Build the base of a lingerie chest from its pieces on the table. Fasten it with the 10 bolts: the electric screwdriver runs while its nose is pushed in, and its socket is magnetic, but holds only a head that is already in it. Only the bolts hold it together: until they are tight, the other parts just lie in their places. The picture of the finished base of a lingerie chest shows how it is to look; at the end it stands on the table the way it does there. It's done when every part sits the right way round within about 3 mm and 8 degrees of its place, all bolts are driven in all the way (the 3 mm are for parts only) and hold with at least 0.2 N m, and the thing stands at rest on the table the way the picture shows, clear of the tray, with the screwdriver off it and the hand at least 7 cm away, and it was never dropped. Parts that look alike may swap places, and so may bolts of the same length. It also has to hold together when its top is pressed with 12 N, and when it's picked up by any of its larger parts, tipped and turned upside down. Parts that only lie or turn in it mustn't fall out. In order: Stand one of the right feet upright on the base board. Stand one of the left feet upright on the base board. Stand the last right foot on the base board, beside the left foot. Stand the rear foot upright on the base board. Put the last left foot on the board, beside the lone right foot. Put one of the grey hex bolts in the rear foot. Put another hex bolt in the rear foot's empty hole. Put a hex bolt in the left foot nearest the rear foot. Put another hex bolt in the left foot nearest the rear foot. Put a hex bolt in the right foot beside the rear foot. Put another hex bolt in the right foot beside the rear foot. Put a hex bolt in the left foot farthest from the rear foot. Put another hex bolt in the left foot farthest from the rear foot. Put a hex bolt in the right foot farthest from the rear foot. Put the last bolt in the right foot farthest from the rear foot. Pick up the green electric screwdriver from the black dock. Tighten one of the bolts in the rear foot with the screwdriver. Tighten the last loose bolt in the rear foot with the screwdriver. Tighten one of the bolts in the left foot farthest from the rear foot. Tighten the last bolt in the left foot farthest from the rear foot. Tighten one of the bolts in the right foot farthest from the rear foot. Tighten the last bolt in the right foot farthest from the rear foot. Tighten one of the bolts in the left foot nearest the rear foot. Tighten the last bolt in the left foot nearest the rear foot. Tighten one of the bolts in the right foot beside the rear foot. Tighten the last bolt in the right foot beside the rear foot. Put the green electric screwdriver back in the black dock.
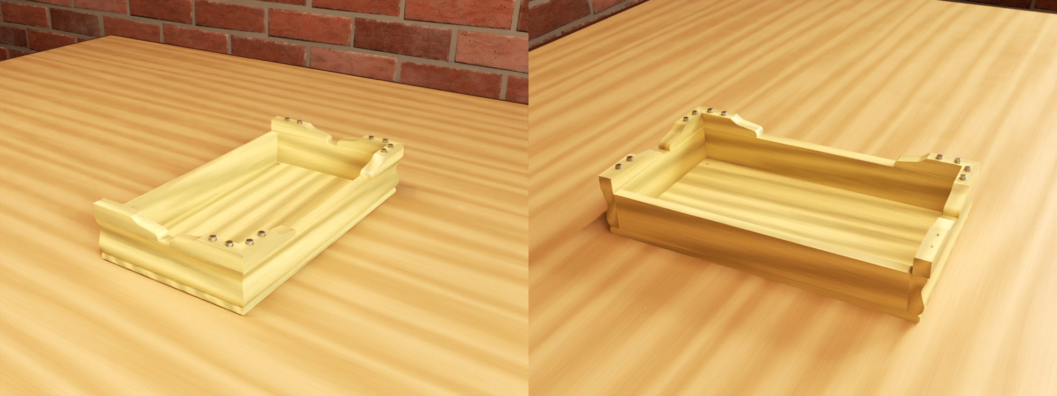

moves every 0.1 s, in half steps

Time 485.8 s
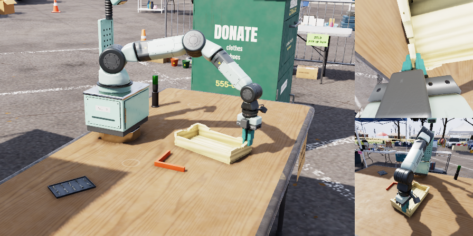C519 R578679672500600500425500566013e520576709

R499500504
R500502502
R500504500
R500506500
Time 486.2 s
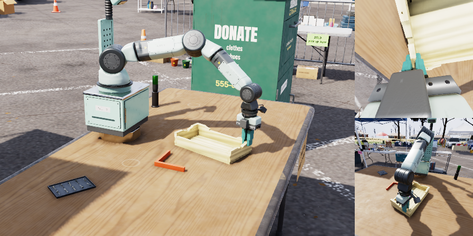C519 R578679673500600500425500566013e520576709

R500506500
R500506500
R500506500
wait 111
R498500498
R498496498
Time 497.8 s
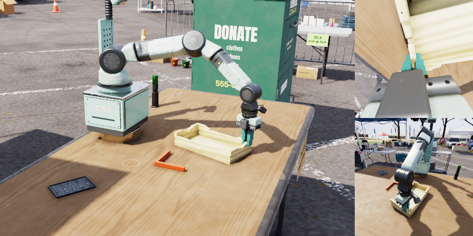C519 R578679673500600500425500566013e520576709

R498494498
R500496500
hold
R502502502
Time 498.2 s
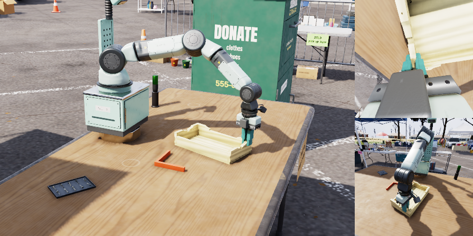C519 R578679673500600500425500566013e520576709

R500504502
R500504500
R500504500
R500506500
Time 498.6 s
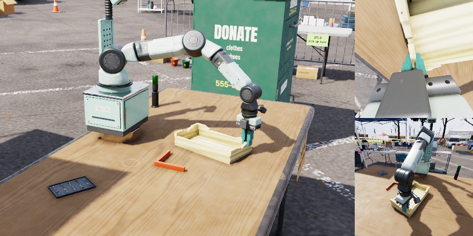C519 R578679673500600500425500566013e520576709

hold
hold
hold
hold
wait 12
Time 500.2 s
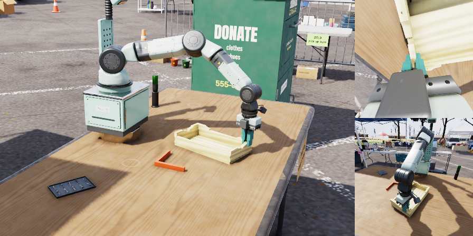C519 R578679673500600500425500566013e520576709

hold
hold
hold
hold
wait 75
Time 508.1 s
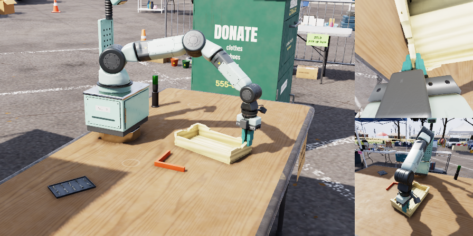C519 R578679673500600500425500566013e520576709

hold
hold
hold
hold
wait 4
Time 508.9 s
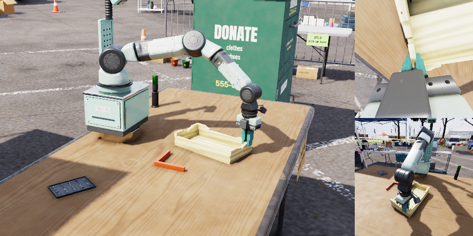C519 R578679673500600500425500566013e520576709

hold
hold
hold
hold
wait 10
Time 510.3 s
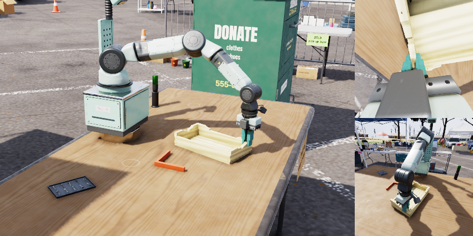C519 R578679673500600500425500566013e520576709

hold
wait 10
R498504500500500500514
R498504500500500500510
hold
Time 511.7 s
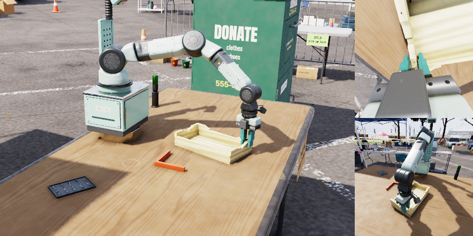C519 R578680673500600500425500566023e520576709

hold
R500498500
R500492500
R500484500
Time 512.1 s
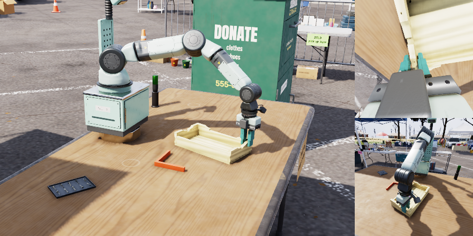C519 R578679673500600500425500566023e520576709

R500474500
R493466497500498500500
R474470488500494500500
R452476477500490500500
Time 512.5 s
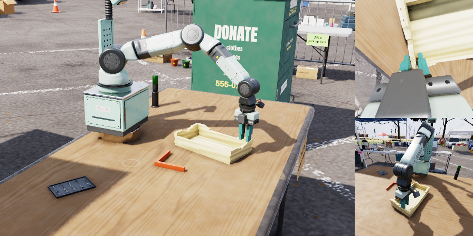C519 R575673672500600500424500565023e518570710

R430480464500484500500
R417482458500480500540
R410486455500480502540
R408490455500480502540e471450470
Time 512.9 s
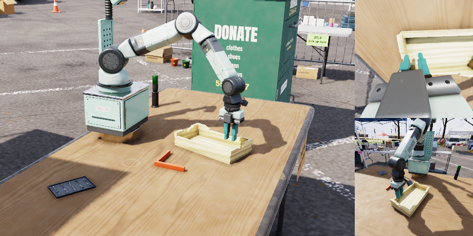C519 R555669662500600500415500552030e512557705

R409494457500480500540
R410494457500480500540
R411494459500480502540
R409496459500480502530
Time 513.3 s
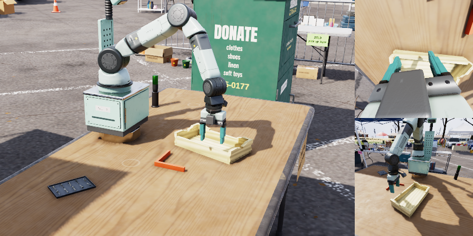C519 R536668653500600501408500538081e505547696

R409498459500480500500
R409498459500482500500
R409498459500480502500
R409498459500480502500
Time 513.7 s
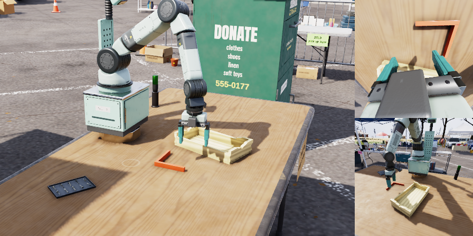C519 R515668645500600501403500524094e496541684

R406498456500480500500
R410498455500480500500
R408498453500480500500
R408496455500480500500
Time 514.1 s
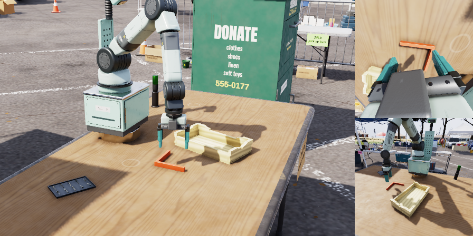C519 R495667635501600500400501509094e483536672

R409496457500480502500
R409496457500480502500
R409496459500480500500
R409496459500482500500
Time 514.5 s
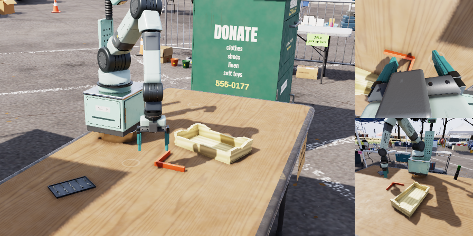C519 R475666626500600501400501493094e470534662

R408496455500480500500
R410496455500480500500
R409498457500480500500
R409500459500480502500
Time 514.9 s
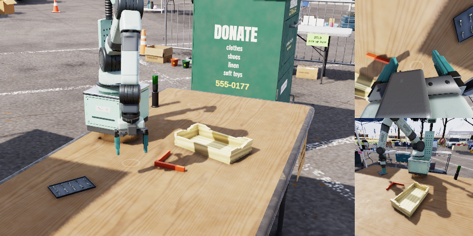C519 R455666617501600501402501478094e455534654

R409502457500480502500
R408500455498480500500
R406500456498480500500
R410500455500480500500
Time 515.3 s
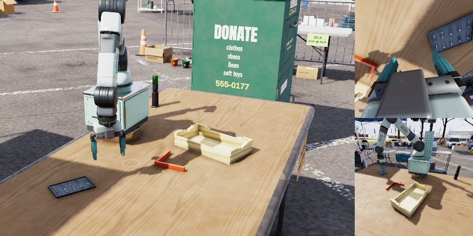C519 R438666609500600500406500465094e440536649

R412502457500480500500
R409504457500480500500
R408506455500480500500
R417510458500482500500
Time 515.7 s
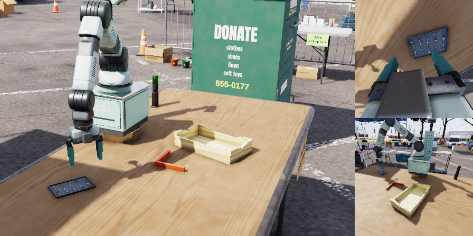C519 R418666600501600501413501451094e425540644

R428516466498486500500
R450518475498490500500
R474512488500494502500
hold
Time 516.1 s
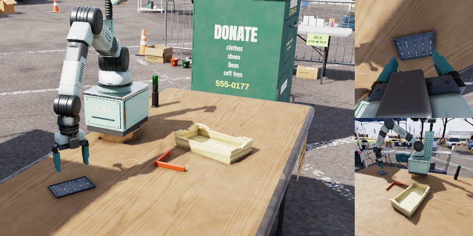C519 R407670594500600501417501444094e417546642

hold
hold
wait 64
R500502502500500500460
R500514514500498500460
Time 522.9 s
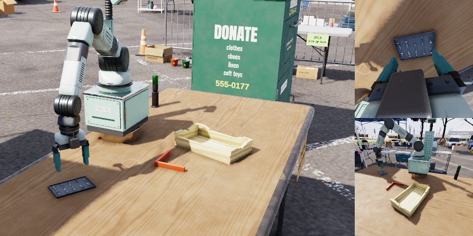C519 R407670594500600501417500444094e418546642

R498530529500498500460
R496546539500496500460
R496554543500496500460
R499550535500496500467
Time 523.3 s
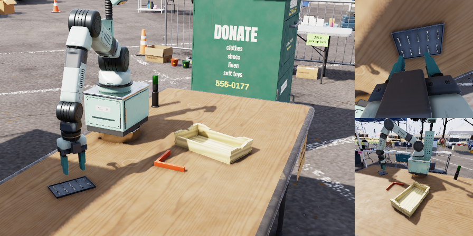C519 R406679602500600501419500442047e416549640

R501540522
R502522510
hold
R500500500
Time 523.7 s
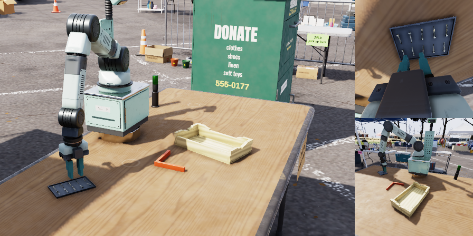C519 R406684605500600501419500441028e415552638

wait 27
R500504500500500500483
R500508500
R500510498
R502510498
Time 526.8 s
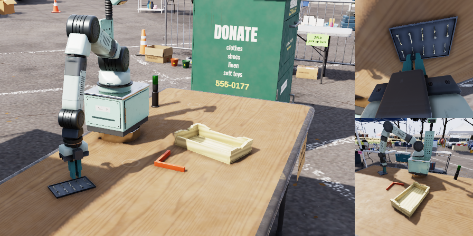C519 R406686605500600501419500441011e415553638

R502510500498498500500
R502512500
R500514500
R500512500
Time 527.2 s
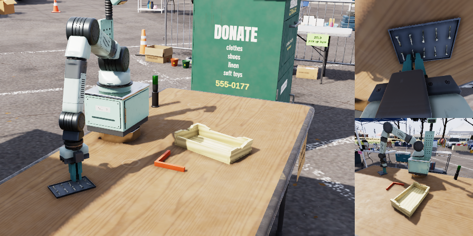C519 R407688605500600500420500440011e414555637

R500510500
R502510500
R502510502
R500508502
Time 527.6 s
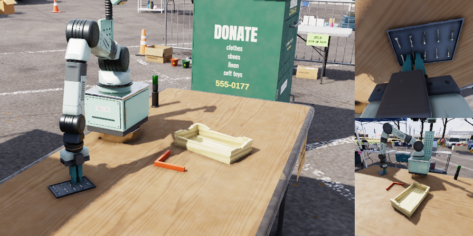C519 R407690605500600500420500440011e414556636

R500500500
hold
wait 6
R500500502500500500489
hold
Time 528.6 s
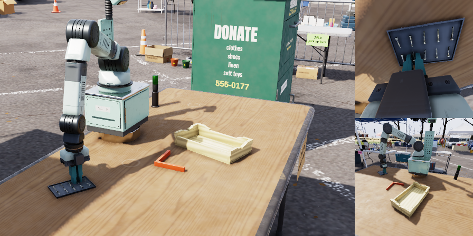C519 R407690605500600500420500440010e414556636

hold
hold
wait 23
R500496500
R502472502502502500500
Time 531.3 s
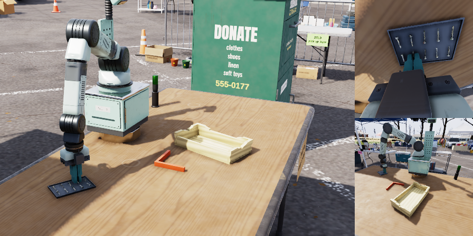C519 R407689605500600500420500440006e414556636

R505444503
R514420510505506503500
R524412523509510507500
R535410531513514508500
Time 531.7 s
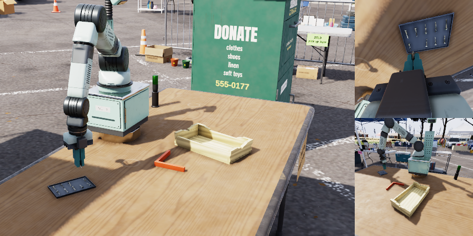C519 R411672608497600505417500445006e421544642

R544416538516516510500
R554424546520520511500
R563434553524524511500
R570450560526526512500
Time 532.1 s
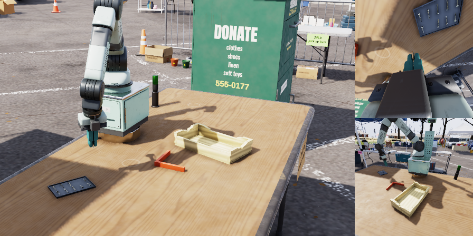C519 R423656619491597521409501459006e436532651

R575460567528528512500
R576472571530530510500
R578478575532530509500
R579482579533530507500
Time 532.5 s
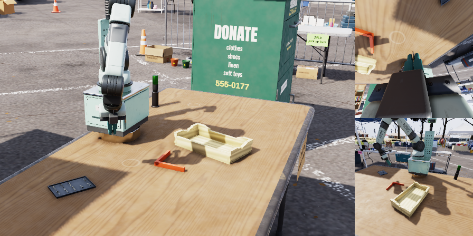C519 R440650634491590543402500480006e448530656

R575484580533530505500
R575486584533532503500
R574488586533532501500
R572488588534532499500
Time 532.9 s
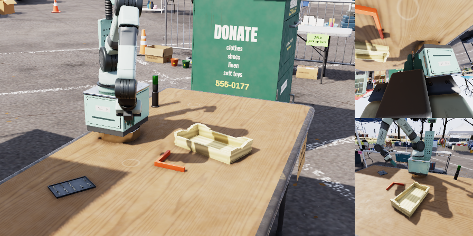C519 R456647653502576564400500503006e454531656

R572490586534532497500
R570494586534532495500
R568498587535532493500
R568502587535534491500
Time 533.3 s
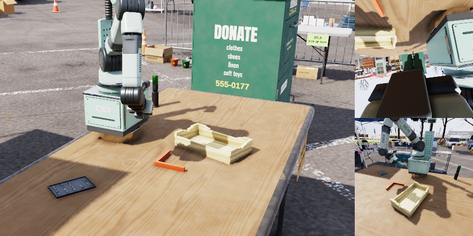C519 R472645671522557579404500526006e456535654

R566504587533534489500
R564510587532534487500
R561518584532534485500
R557526580530534483500
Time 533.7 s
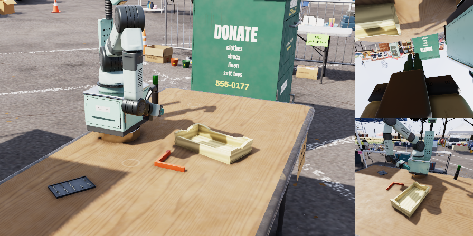C519 R486648690546534582413499549006e456544646

R554534577528534482500
R549548571526532482500
R544560562522528483500
R529564542512520488500
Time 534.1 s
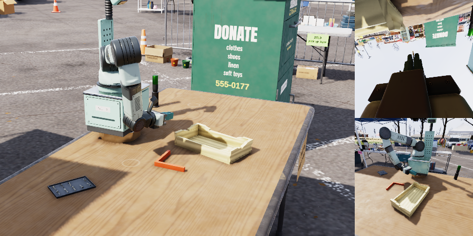C519 R496659704566513574425499567006e453571632

R515560522507512493500
R505536509
hold
hold
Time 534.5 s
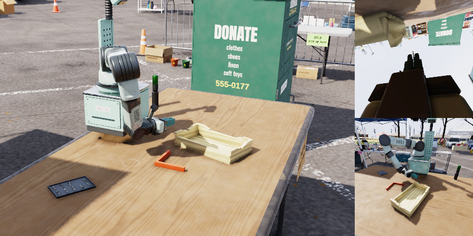C519 R497665706569510572428500569006e452585629

hold
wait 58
R502502498
R504502497
R507502495
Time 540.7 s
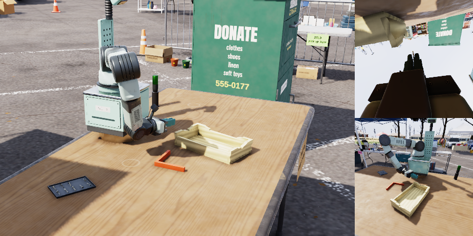C519 R498665705569510572428500569006e452585629

R509502495
R509502495
R509502495
R509504495
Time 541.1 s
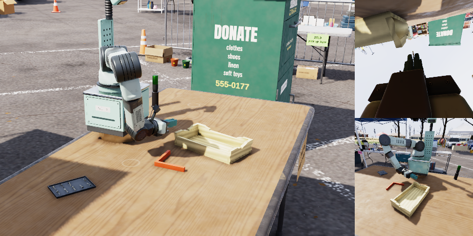C519 R500666704569510572428500569006e453585629

R509504493
R509504495
R509502495
R509502495
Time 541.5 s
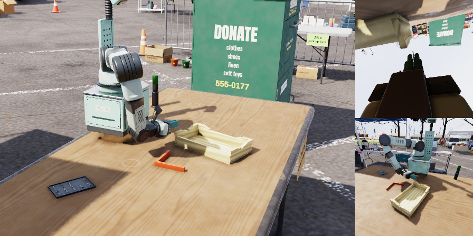C519 R502666703568510572428500569006e455585629

R509504493
R507506493
R507506495
R507506495
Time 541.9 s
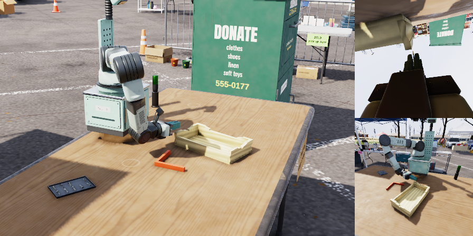C519 R503668701568510572427500569006e455586630

R505506495
R505508495
R504510497
R502508500
